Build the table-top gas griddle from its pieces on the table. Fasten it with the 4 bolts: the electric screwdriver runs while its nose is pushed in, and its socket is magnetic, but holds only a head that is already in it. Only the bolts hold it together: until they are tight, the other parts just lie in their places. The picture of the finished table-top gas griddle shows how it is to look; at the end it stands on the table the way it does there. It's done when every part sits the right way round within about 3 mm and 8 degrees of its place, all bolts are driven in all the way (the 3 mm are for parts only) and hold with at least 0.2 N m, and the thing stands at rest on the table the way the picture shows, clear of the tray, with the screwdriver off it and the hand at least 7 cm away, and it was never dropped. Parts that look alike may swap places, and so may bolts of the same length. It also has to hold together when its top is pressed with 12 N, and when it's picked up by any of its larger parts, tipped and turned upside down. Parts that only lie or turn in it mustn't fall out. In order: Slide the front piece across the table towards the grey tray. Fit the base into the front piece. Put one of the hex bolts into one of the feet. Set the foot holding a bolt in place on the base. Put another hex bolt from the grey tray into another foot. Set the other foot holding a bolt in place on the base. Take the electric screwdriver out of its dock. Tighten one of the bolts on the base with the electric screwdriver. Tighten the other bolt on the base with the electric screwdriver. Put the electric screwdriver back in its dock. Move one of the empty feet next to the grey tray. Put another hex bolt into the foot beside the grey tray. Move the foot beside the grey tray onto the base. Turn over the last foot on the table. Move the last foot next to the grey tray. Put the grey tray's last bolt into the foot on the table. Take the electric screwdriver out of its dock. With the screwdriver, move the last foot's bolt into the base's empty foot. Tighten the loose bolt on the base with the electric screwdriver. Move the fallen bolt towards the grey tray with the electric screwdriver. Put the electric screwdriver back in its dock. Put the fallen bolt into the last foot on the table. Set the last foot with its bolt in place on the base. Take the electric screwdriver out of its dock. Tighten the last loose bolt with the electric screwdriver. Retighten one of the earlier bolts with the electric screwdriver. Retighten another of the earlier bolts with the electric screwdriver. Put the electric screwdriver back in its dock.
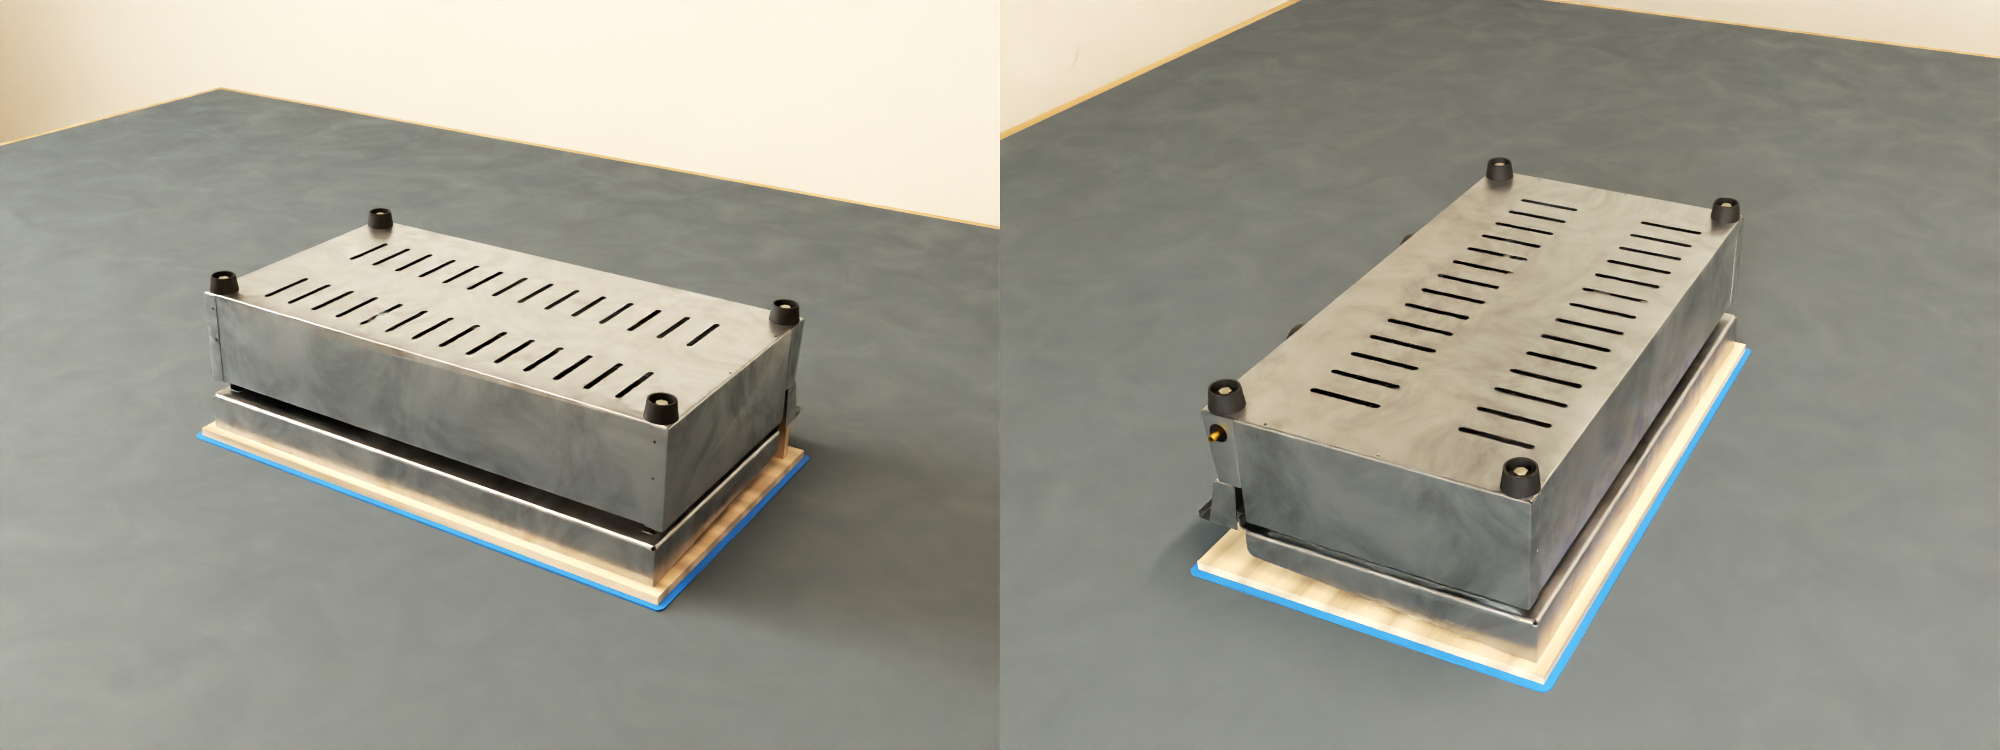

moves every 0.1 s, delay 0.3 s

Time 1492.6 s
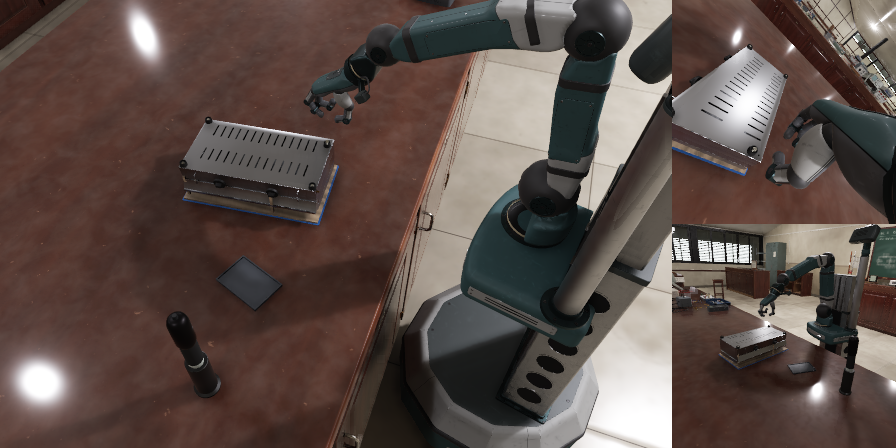C551 R497696486500600500410500544015t518526607i517568608m506544574e599614440

hold
hold
hold
hold
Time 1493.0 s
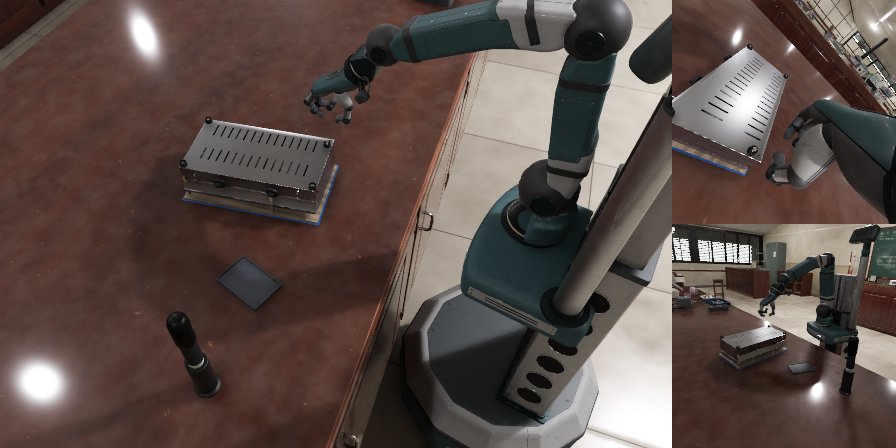C551 R497696486500600500410500544015t518526607i517568608m506544574e599614440

hold
hold
hold
hold
